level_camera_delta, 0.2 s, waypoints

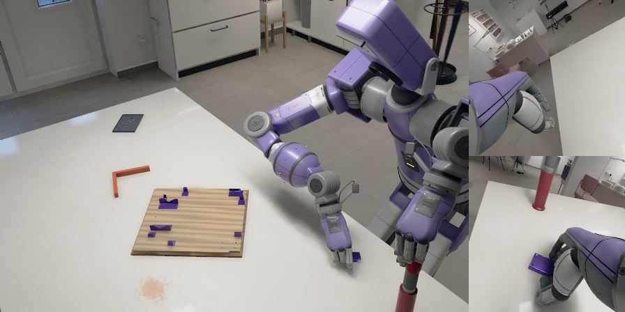R 262 987 964, 26 97 -1, -5 0 -100, 24, tips 17 20 106, 16 74 107, 7 44 74, -10 40 66. L 285 664 651, 0 100 0, 67 0 74, 5, tips 15 -32 124, 15 -62 125, 7 -44 74, -10 -41 66. Base. Camera 983, -3 55 84, 100 6 0

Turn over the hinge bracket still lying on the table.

R500500501500500500499t500502500i500497500m500500500r500500500 L500500500500500500499t500501500m500500500r500500500 B500500500
